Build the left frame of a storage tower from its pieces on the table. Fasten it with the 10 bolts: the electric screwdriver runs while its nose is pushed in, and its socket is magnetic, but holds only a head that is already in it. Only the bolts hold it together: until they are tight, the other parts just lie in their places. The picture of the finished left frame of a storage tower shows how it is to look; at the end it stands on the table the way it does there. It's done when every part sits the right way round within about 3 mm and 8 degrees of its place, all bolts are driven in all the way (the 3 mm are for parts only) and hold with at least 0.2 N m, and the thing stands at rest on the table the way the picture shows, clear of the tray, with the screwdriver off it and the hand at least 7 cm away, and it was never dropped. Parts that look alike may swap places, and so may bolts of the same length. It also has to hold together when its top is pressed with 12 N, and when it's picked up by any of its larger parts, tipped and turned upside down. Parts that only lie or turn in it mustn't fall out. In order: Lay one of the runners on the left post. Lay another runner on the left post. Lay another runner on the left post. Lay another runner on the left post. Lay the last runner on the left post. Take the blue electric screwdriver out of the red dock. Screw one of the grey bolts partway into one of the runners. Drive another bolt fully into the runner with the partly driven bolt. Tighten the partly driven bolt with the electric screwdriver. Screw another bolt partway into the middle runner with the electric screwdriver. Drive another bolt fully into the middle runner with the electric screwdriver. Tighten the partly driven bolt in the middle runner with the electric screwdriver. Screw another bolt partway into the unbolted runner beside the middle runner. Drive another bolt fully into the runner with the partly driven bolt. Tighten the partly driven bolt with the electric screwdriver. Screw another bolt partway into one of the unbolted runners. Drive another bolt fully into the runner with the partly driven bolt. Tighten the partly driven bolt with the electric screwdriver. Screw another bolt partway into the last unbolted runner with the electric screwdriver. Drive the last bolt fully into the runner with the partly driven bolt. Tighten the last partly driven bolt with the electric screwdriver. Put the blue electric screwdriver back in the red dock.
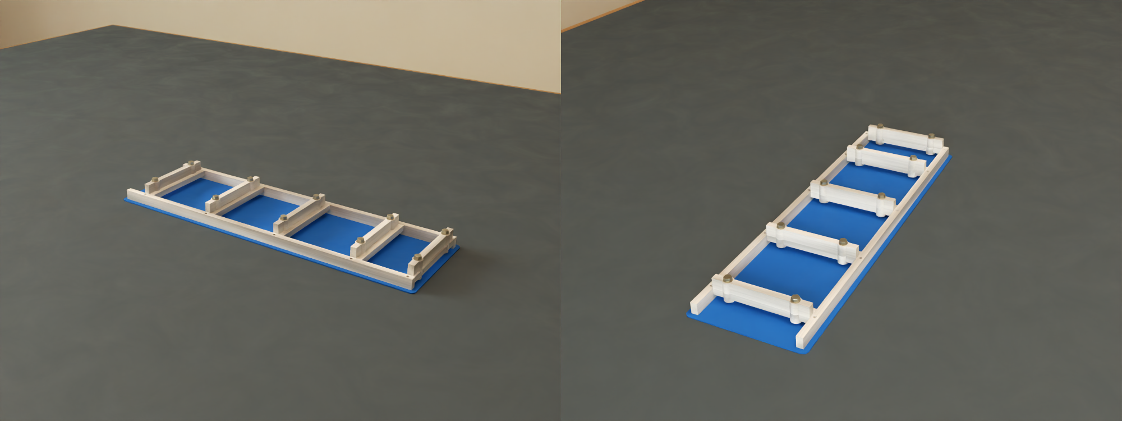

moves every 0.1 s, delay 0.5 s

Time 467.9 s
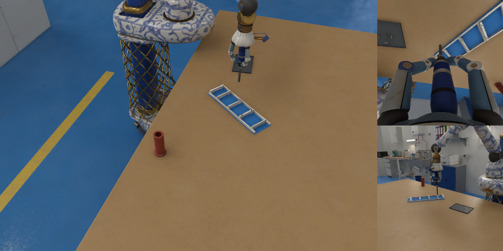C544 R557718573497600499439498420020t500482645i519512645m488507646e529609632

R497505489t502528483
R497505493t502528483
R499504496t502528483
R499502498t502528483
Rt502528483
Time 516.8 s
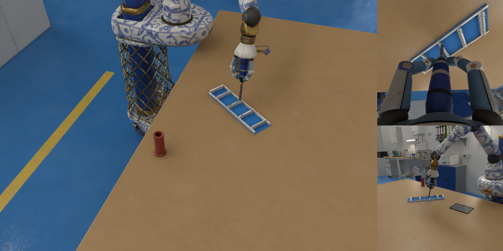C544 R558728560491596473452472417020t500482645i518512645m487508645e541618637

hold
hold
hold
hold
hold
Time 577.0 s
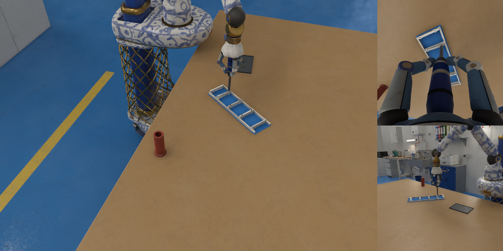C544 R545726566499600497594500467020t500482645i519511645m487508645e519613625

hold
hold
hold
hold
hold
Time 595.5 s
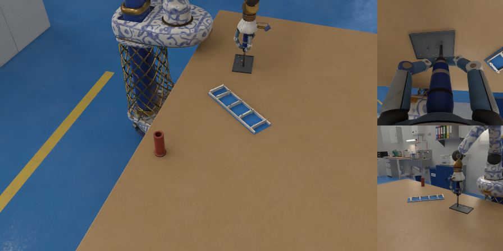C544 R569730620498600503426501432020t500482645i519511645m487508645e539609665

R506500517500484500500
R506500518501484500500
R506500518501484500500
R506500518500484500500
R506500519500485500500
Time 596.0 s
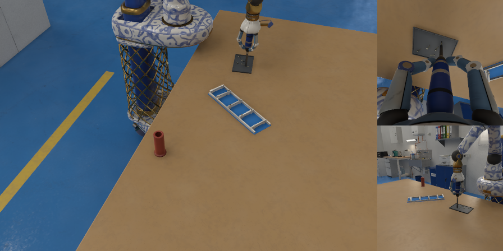C544 R573730621497600502456500410020t500482645i519511645m487508645e539610664

R506500518501485500500
R506500516501486500500
R505500513500488500500
R504500510500492500500
hold
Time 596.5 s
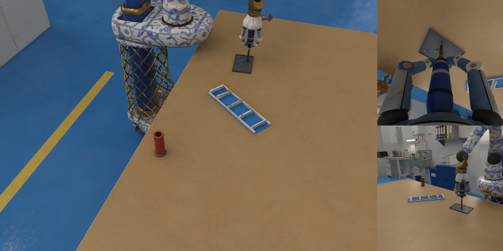C544 R576730630496600501484500401020t500482645i519511645m487508645e538608667

R500500501501499500500
Ri467477474
hold
Re498498492
hold
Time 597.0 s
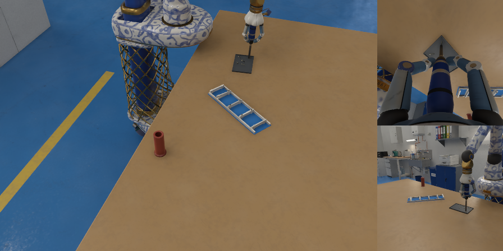C544 R579730637496600500505500400020t500482645i519511645m487508645e537608670

hold
R500500500
hold
hold
hold
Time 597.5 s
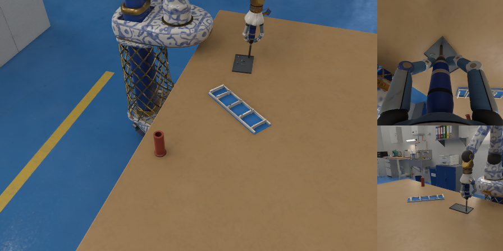C544 R579730638496600501507501400020t500482645i519511645m487508645e537607668

hold
hold
hold
hold
hold
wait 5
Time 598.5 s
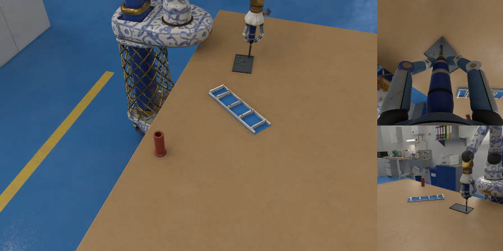C544 R579730638496600501507501400020t500482645i519511645m487508645e537607667

Rm532480471
R501500500
R502500500500499500500
R504500501
R505500502
R505500503
R503500502
R502500501
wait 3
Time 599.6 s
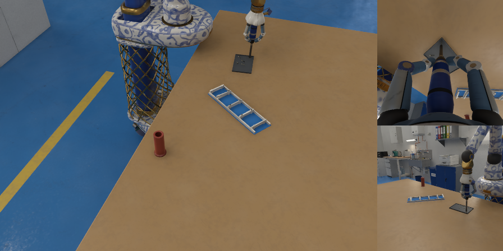C544 R580730638496600501508501400020t500482645i519511645m487508645e537608668

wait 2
R500499500
R500498500
R498496499501500498500
R495494497502500495500
R490494493506500491500
R484497490510500487500
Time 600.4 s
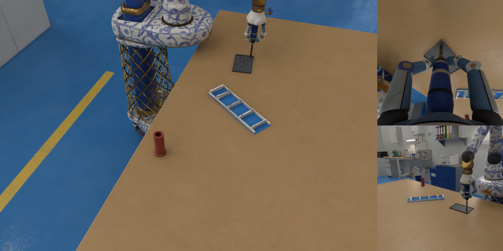C544 R581730638496600501508501400020t500482645i519511645m487508645e538608668

R479501487513501483500
R475505485514501480500
R474509483515501478500
R474512481516501478500
R476515482516501477500
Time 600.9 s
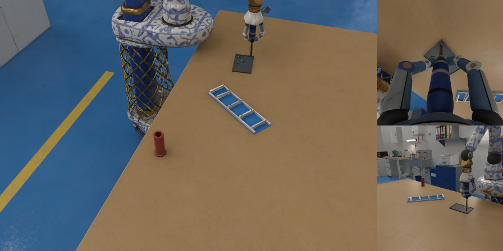C544 R579728637505600506508506401020t500482645i519511645m487508645e533605665

R478517483516501476500
R479519485516501476500
R480520487516501477500
R484521489515501480500
R487520492513501483500
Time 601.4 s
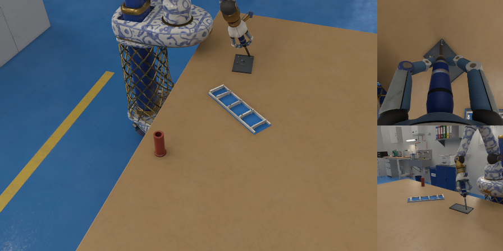C544 R567732630540587529513526404020t500482645i518511645m487508645e520604641

R491517495509501487500
R495513497505501492500
R498508499
R499504500
R499501500500500500500
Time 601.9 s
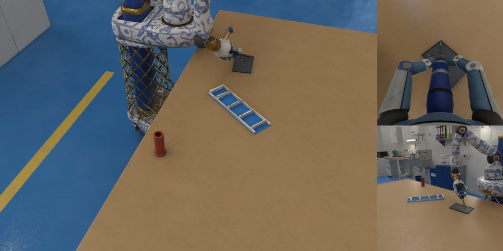C544 R558742623570554547525543413020t500482645i518510645m487508645e512625607

hold
hold
Ri468478475
hold
hold
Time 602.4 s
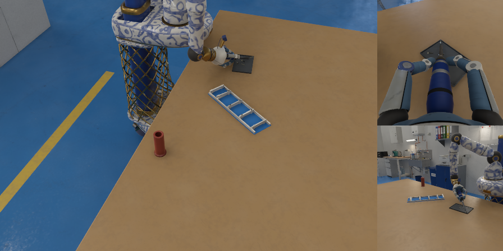C544 R556747622575544549529545416020t500482645i518510645m487508645e508638597

hold
hold
hold
hold
hold
R500500500
hold
R500500500
R500500500
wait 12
R500500500
hold
hold
hold
hold
hold
hold
hold
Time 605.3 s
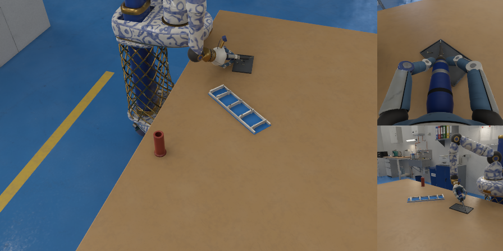C544 R556747622575544549529546416020t500482645i518510645m487508645e508639596

hold
hold
hold
hold
hold
hold
R500500500
hold
R500501500
hold
hold
hold
hold
Ri467478475
Rm531480472
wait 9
B501501500
B502504500
B502506500
B502507500
B502505500
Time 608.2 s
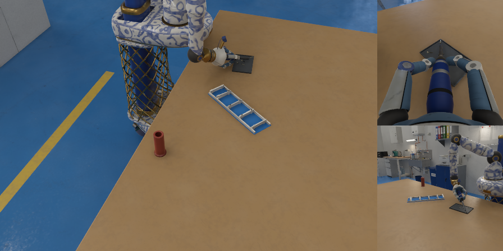C544 R556748622575543550529546416020t500482645i519510645m488508645e508640596

hold
B502502500
hold
B502502500
hold
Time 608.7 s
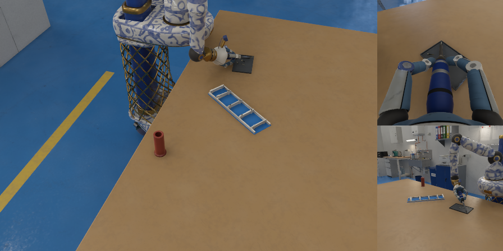C544 R558748624575543550529546416020t500482645i519510645m488508645e509640598

hold
hold
hold
hold
hold
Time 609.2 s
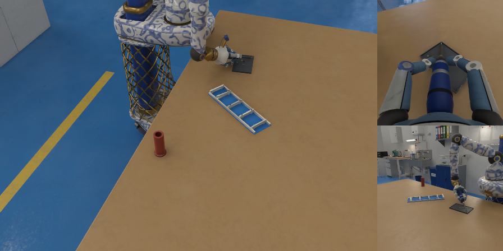C544 R559748625575543550529546416020t500482645i518510645m487508645e510640599

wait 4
R500499500500500500500
R500499501500501500500
R499500502500502500500
R499500503500503500500
R499500503500503501500
R500499503504504503500
R500499502509506507500
R500500501514508509500
